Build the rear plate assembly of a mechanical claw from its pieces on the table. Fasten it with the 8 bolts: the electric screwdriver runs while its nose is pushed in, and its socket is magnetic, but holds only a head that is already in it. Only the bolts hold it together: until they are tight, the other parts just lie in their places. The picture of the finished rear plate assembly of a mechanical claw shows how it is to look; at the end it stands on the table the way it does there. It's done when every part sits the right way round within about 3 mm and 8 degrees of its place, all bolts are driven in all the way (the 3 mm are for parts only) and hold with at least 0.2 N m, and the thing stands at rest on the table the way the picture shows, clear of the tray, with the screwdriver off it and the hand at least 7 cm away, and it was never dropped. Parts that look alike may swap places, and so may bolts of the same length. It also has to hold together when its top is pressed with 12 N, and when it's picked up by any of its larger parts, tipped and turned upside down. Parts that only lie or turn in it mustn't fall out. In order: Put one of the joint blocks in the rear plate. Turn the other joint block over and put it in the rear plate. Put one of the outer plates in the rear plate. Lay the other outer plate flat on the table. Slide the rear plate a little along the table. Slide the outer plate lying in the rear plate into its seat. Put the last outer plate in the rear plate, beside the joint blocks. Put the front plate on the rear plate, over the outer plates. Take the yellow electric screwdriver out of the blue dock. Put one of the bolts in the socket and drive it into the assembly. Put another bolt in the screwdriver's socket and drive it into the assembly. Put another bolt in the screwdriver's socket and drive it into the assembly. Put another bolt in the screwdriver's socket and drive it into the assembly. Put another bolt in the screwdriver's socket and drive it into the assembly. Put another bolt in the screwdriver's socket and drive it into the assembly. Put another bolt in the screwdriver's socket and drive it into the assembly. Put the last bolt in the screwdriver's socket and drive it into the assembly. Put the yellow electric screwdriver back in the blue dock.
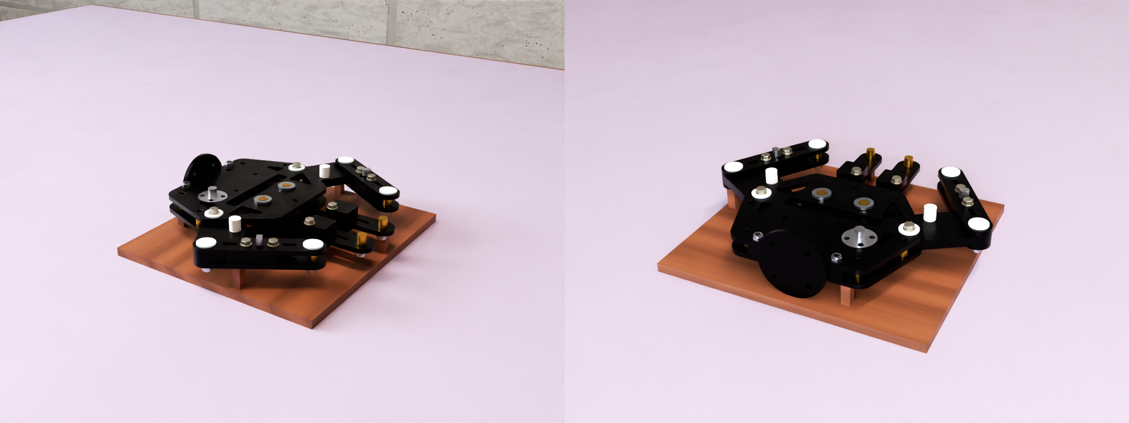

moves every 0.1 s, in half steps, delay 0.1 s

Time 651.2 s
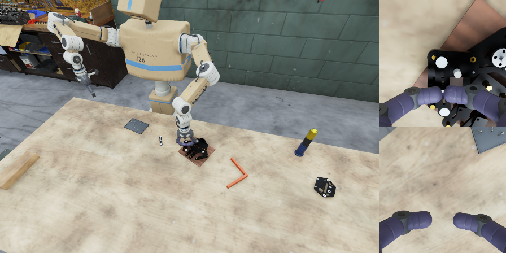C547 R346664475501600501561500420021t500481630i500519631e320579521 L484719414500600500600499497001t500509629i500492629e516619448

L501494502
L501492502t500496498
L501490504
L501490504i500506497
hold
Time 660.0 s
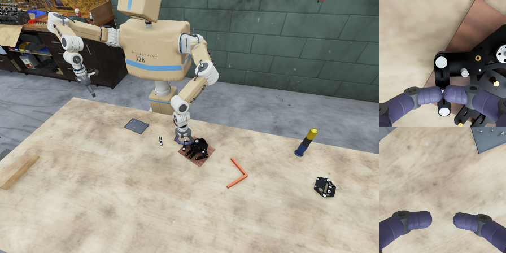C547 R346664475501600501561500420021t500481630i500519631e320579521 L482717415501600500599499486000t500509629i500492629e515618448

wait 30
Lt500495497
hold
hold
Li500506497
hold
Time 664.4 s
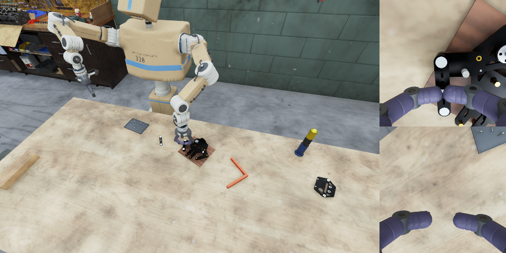C547 R346664475501600501561500420021t500481630i500519631e320579521 L481718415501600500599499485000t500509630i500492630e515618448

L501500502500500500500
hold
hold
L500498503
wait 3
L500498503
hold
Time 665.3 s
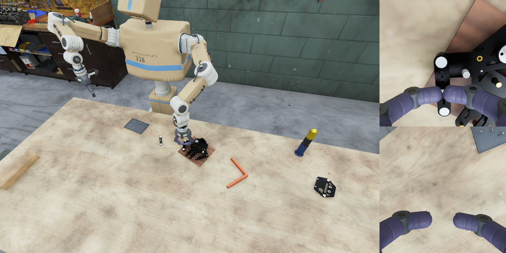C547 R346664475501600501561500420021t500481630i500519631e320579521 L481718415501600500599499485000t500509630i500492630e514619448

L501500502
hold
L500502503
Lt500496498
hold
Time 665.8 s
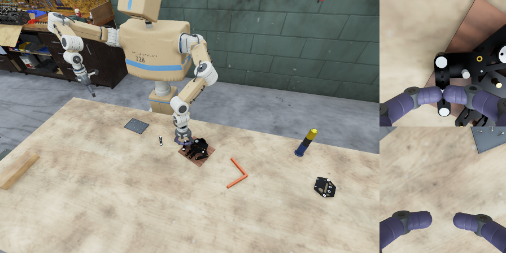C547 R346664475501600501561500420021t500481630i500519631e320579521 L481719415501600500599499485000t500509629i500492630e514619448

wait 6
Lt500497499i500504498
Lt500499499i500501499
Lt500501500i500499500
Lt500504500i500496500
Lt500505500i500495500
hold
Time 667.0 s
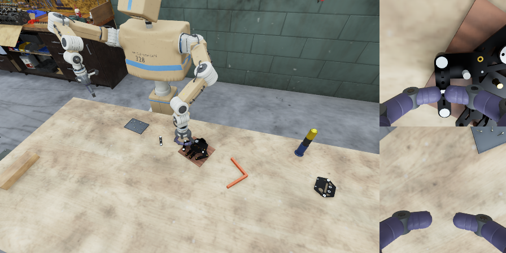C547 R346664475501600501561500420021t500481630i500519631e320579521 L481719415501600501599499485007t500512629i500489629e514619448

Li500497501
L502496503t500501501
L502492503t500503501i500497501
L501480502t500503501
L500468503t500504500i500496500
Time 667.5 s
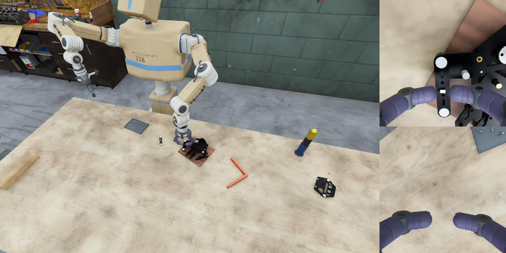C547 R346664475501600501561500420021t500481630i500519631e320579521 L481718415501600500599499485014t500515630i500485630e515619448

L501464504
L501468504
L501480502
hold
hold
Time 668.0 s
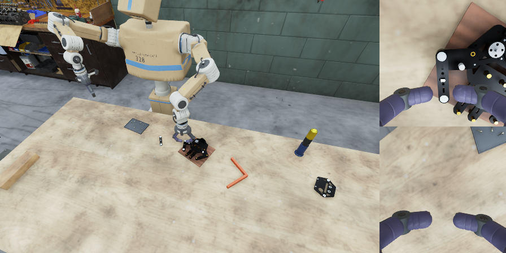C547 R346664475501600501561500420021t500481630i500519631e320579521 L481712415501600500599499485020t500519630i500482630e516615448

hold
hold
hold
L500496503
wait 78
L496492505
L483478510
L463464518500496500500
L439460526499488498500
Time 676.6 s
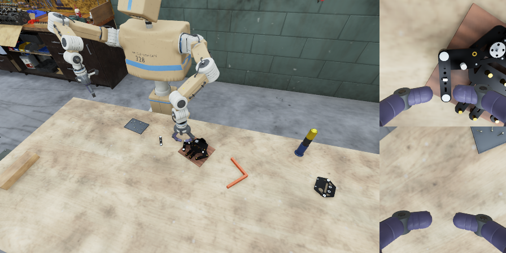C547 R346664475501600501561500420021t500481630i500519631e320579521 L479709416501600500599499486020t500519630i500482630e515613448

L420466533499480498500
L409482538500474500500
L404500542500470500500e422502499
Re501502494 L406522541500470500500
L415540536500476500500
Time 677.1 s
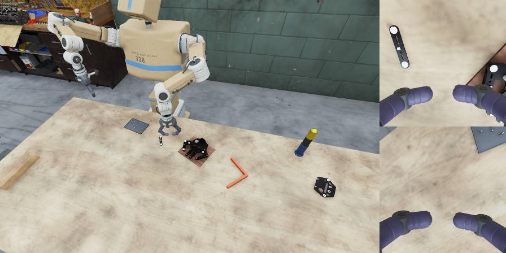C547 R346665475501600501561500420021t500481630i500519631e320579521 L457706425502600500600498507020t500519630i500482630e498613447

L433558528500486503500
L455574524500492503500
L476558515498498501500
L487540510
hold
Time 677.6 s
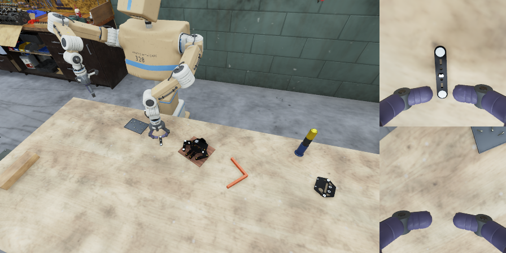C547 R346664475501600501561500420021t500481630i500519631e320579521 L443720431501600500599499517020t500519630i500482630e485624449

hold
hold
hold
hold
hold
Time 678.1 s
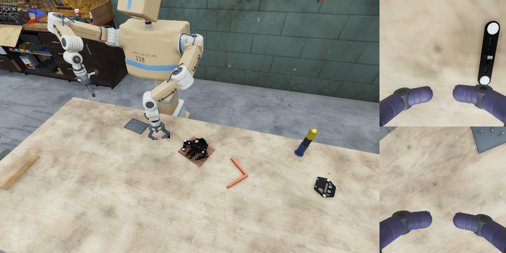C547 R346664475501600501561500420021t500481630i500519631e320579521 L443722431501600500599499516020t500519630i500482630e485624450

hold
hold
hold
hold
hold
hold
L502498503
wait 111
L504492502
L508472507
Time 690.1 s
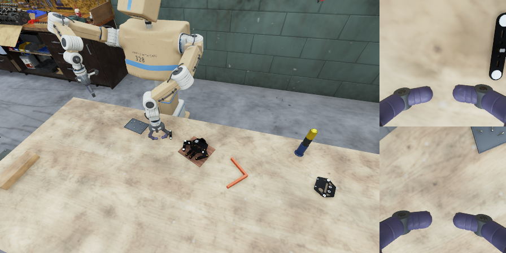C547 R346664475501600501561500420021t500481630i500519631e320579521 L443722431501600500599499516020t500519630i500482630e485624450

L514446512
L523420518
L534418525
L553452540500504500500
L563502550502506499500
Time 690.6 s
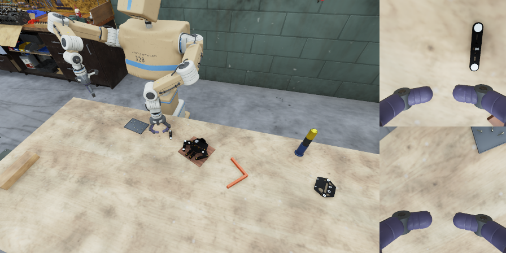C547 R346664475501600501561500420021t500481630i500519631e320579521 L448706435500600499599500516020t500519630i500482630e498614447

L551550542503504500500e539528498
L532572526
L518566517
L511542512
L506520508
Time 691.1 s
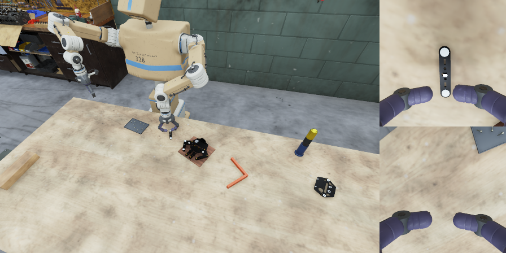C547 R346664475501600501561500420021t500481630i500519631e320579521 L457719442501600500599499513020t500519630i500482630e503622447

hold
hold
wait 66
L501498502
L501510502500502500500
L500524503
